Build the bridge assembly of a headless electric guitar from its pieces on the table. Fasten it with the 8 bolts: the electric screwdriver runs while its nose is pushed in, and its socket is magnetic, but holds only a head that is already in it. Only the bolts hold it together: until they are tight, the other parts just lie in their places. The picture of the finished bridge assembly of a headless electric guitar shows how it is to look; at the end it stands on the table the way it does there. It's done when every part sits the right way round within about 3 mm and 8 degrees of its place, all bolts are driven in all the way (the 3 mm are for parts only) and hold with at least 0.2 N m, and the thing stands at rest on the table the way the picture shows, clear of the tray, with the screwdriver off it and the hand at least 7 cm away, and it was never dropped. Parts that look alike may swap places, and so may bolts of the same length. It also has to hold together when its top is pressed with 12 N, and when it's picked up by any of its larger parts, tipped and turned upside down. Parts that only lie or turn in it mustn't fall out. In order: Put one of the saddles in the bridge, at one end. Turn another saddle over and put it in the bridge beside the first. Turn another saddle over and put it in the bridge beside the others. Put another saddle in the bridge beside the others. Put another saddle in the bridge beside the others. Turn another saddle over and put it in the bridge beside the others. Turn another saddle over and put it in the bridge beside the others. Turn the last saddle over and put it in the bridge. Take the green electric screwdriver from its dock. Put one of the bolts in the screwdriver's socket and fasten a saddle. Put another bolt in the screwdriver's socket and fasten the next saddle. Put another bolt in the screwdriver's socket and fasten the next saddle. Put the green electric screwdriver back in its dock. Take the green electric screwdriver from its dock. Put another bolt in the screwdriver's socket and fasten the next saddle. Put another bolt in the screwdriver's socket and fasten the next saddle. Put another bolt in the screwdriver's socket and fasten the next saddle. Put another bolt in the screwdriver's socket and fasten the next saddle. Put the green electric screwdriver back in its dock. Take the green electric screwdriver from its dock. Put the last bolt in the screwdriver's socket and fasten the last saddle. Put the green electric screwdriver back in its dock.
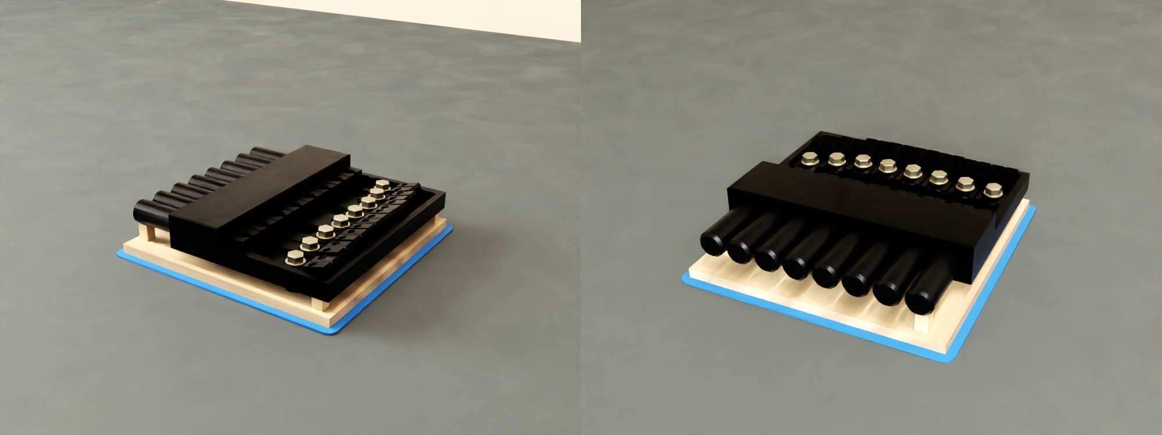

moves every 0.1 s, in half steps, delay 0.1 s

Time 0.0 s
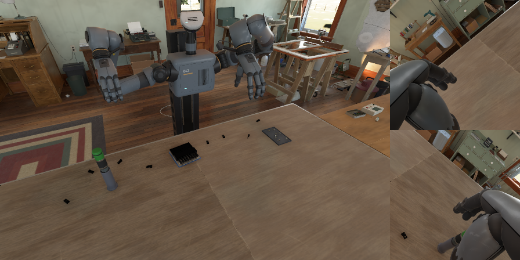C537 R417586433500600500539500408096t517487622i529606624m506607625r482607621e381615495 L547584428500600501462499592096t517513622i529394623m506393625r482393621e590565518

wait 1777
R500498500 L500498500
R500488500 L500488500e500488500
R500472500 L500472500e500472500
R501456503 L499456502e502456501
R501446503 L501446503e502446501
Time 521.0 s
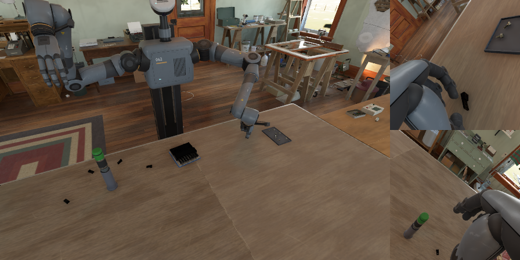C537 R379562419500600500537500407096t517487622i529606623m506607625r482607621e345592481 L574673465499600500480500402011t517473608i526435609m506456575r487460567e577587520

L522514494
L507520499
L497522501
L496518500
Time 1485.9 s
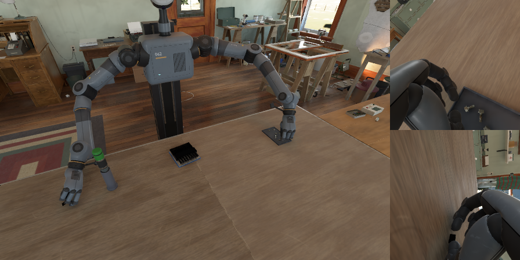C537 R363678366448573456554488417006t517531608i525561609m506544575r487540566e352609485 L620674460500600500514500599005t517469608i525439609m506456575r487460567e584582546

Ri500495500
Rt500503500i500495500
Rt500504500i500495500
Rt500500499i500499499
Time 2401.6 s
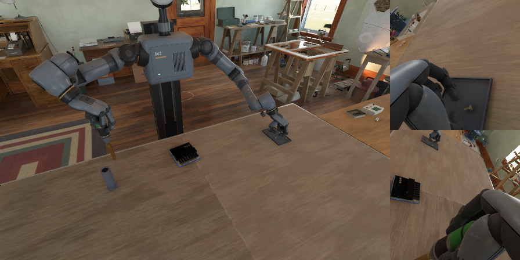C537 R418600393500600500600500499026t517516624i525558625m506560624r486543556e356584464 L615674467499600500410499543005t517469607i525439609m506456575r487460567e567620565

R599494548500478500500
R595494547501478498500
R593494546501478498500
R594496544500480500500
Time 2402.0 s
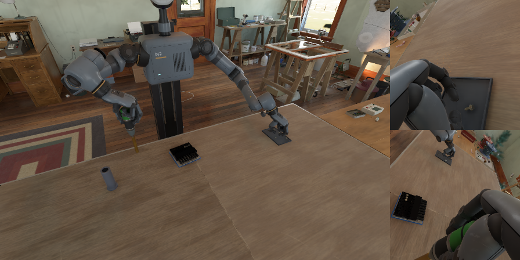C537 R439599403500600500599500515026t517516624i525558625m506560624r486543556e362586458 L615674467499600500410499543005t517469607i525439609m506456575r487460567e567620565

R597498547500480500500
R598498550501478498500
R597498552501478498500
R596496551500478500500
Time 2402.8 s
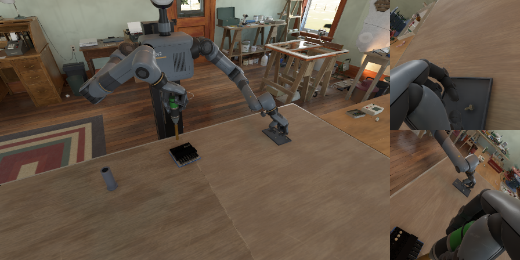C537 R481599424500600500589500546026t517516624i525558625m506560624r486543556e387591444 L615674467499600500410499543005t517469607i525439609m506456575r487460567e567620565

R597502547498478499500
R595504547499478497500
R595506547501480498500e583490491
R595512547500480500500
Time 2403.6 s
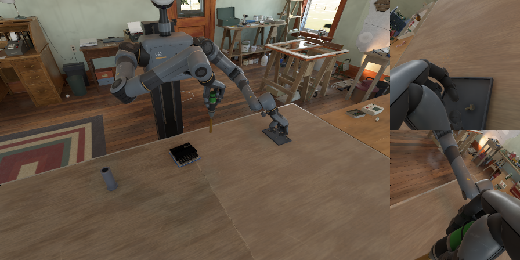C537 R519605442499600500572500569026t517516624i525558625m506560624r486543556e422589440 L616674467499600500410499543005t517469607i525439609m506456575r487460567e567620565

hold
hold
hold
hold
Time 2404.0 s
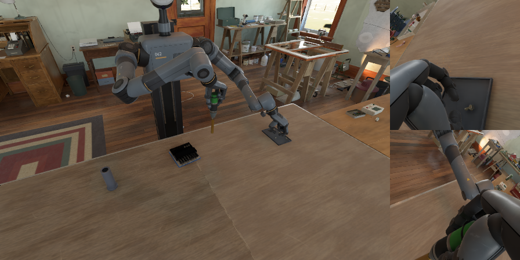C537 R520605442500600500572500569026t517516624i525558625m506560624r486543556e424589441 L615674467499600500410499543005t517469607i525439609m506456575r487460567e567620565

R500498500500498500500
hold
R499496502500500500500
hold
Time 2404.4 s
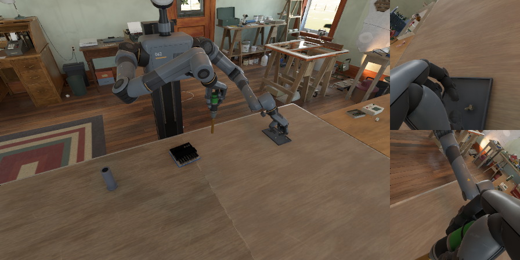C537 R520605442500600500572500570026t517516624i525558625m506560624r486543556e424589441 L615674467499600500410499543005t517469607i525439609m506456575r487460567e567620565

hold
R500498500
hold
hold
hold
hold
hold
hold
hold
hold
hold
hold
hold
hold
Rt502530492
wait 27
Ri499486495
hold
hold
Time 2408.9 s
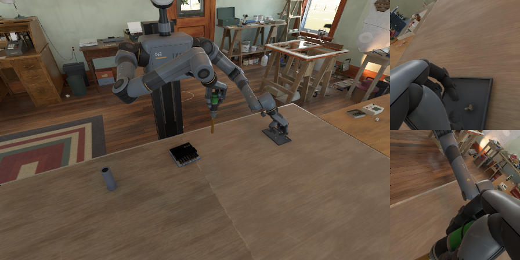C537 R520605442500600500572500570026t517517624i525558625m506560624r486543556e424589441 L615674467499600500410499543005t517469607i525439609m506456575r487460567e567620565

hold
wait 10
Rt501530492
hold
hold
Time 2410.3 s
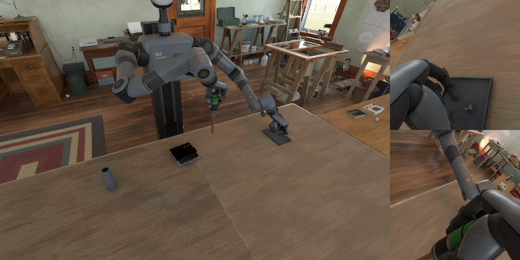C537 R520605442500600500572500570026t517517624i525558625m506560624r486543556e424589441 L615674467499600500410499543005t517469607i525439609m506456575r487460567e567620565

Rm500485493
hold
Rt503530493
hold
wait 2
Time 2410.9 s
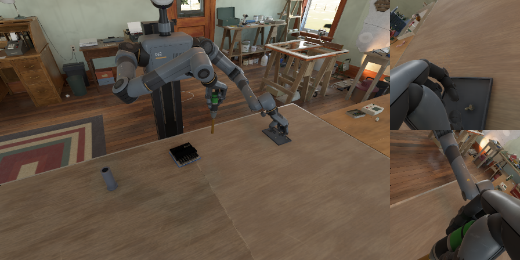C537 R520605442500600500572500570026t516517624i525558625m506560624r486543556e424589441 L615674467499600500410499543005t517469607i525439609m506456575r487460567e567620565

Ri499486494
hold
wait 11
Rt504530492
hold
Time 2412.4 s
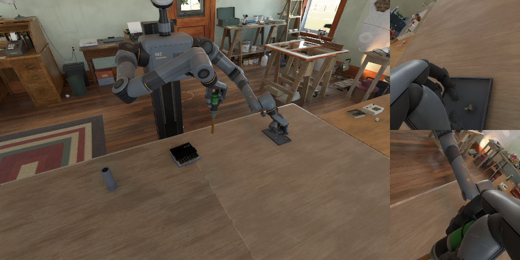C537 R520605442500600500572500570026t516517624i525558625m506560624r486543556e424589441 L615674467499600500410499543005t517469607i525439609m506456575r487460567e567620565

hold
hold
Rt502530492
hold
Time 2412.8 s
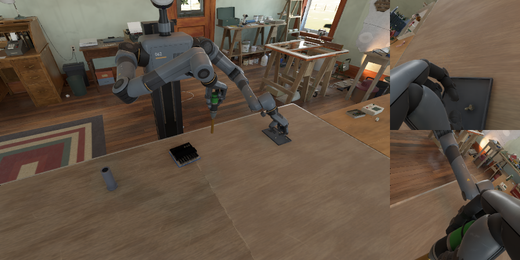C537 R520605442500600500572500570026t518517624i525559625m506560624r486543556e424589441 L615674467499600500410499543005t517469607i525439609m506456575r487460567e567620565

Rm500485492
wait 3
Rt501530493
hold
hold
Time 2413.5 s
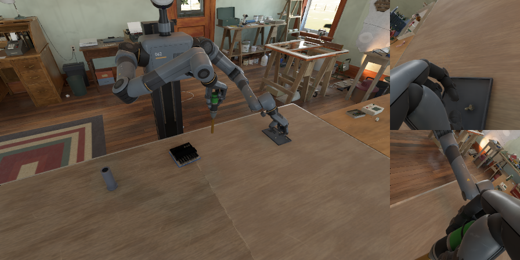C537 R520605442500600500572500570026t517517624i525559625m506560624r486543556e424589441 L615674467499600500410499543005t517469607i525439609m506456575r487460567e567620565

Ri499486495
hold
hold
hold
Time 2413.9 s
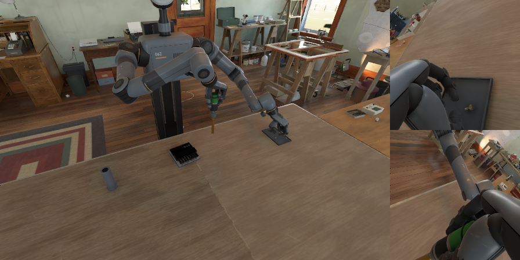C537 R520605442500600500572500570026t517516624i524558625m506560624r486543556e424589441 L615674467499600500410499543005t517469607i525439609m506456575r487460567e567620565

hold
hold
hold
Rm500485493
hold
hold
hold
hold
hold
hold
hold
hold
hold
hold
hold
hold
hold
Rt503531492
hold
hold
hold
hold
hold
hold
hold
hold
hold
hold
hold
hold
hold
hold
hold
hold
hold
hold
hold
hold
hold
hold
hold
hold
hold
hold
hold
hold
hold
hold
hold
hold
hold
hold
hold
hold
hold
hold
hold
hold
hold
hold
hold
hold
hold
hold
hold
hold
Rm500485492
hold
Ri499487495
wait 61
Rm500485493
hold
hold
hold
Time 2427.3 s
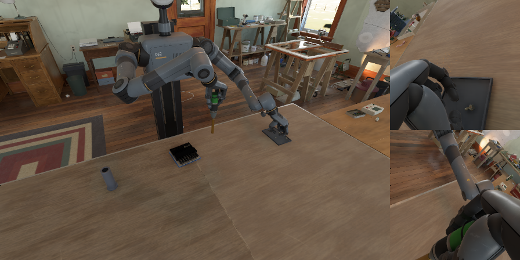C537 R520605442500600500572500570026t517517624i525558625m506560624r486543556e424589441 L615674467499600500410499543005t517469607i525439609m506456575r487460567e567620565

hold
hold
hold
hold
hold
hold
hold
hold
hold
hold
hold
hold
hold
hold
hold
hold
hold
hold
hold
hold
hold
hold
hold
hold
hold
hold
hold
hold
hold
hold
Rm500485492
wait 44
L500502500
L499506497
L498508495
L496508494
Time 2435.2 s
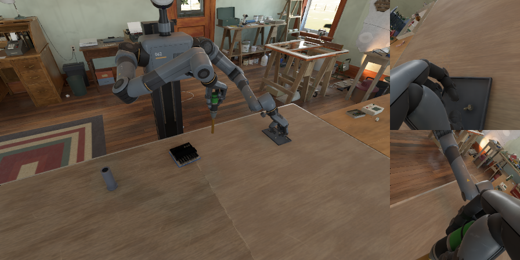C537 R520605442500600500572500570026t517517624i525558625m506560624r486543556e424589441 L615675467499600500410499543005t517469607i525439609m506456575r487460567e567620565

L496508494500502500500
L498510495
L499510497
L498508499
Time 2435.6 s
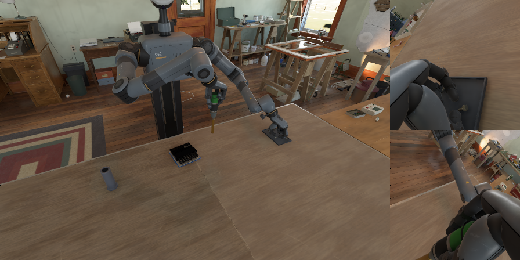C537 R520605442500600500572500570026t517517624i525558625m506560624r486543556e424589441 L615677465498600500410499544005t517469607i525439609m506456575r487460567e566621563

L498506499
L500508500
L499508502
hold
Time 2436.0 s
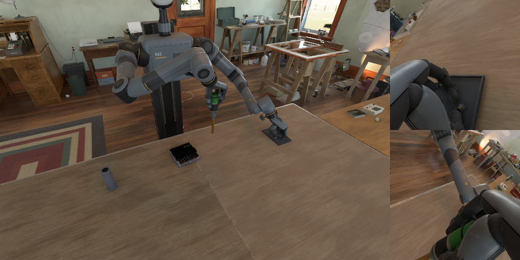C537 R520605442500600500572500570026t517517624i525558625m506560624r486543556e424589441 L615679465499600500410499544005t517469607i525439609m506456575r487460567e566622563

L499502502
L500502500
L500504500
L498504499
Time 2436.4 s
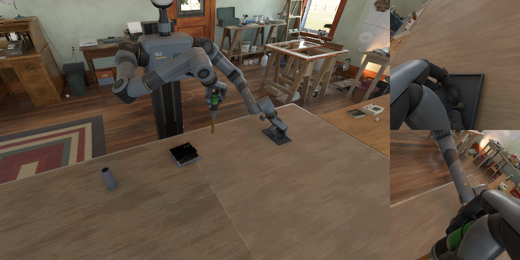C537 R520605442500600500572500570026t517517624i525558625m506560624r486543556e424589441 L615679465499600500410499544005t517469607i525439609m506456575r487460567e565622563

L500500500
hold
hold
Li500499501
hold
hold
Rm500485493
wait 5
L497500501t500495500i499505500
hold
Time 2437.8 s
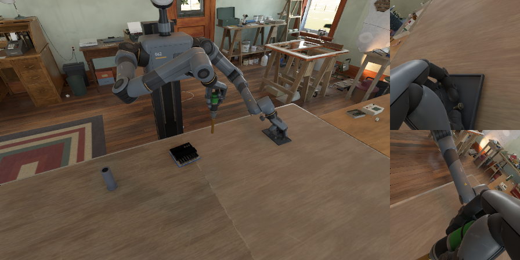C537 R520605442500600500572500570026t517517624i525558625m506560624r486543556e424589441 L615679465499600500410499544005t517468607i525439609m506456575r487460567e565622563

Li499505500
L500500500t500497500i499505500
Lt500497500i499505500
L500494500i499505500
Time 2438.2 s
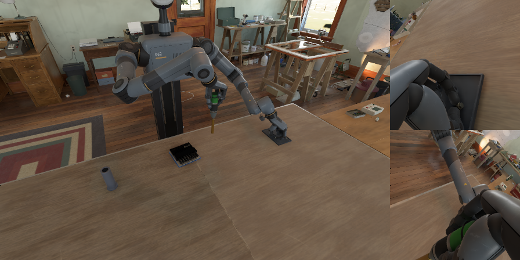C537 R520605442500600500572500570026t517517624i525558625m506560624r486543556e424589441 L615679465499600500410499544000t517463607i525446609m506456575r487460567e565622563

Lt500497500
L500502500t501500499i500501499
Lt501497498i500503497m500500498r500499499
Lt501495497i499506495m500500497r500500497
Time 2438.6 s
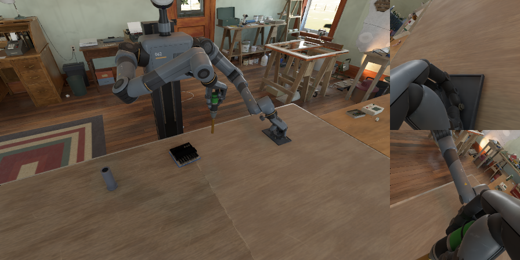C537 R520605442500600500572500570026t517517624i525558625m506560624r486543556e424589441 L615679465498600500410499544000t517462607i524448609m506456575r487460567e565622563

hold
Lm500500497r500500497
Lt502497499i500505497m500500497r500500497
Lm500500497r500500497
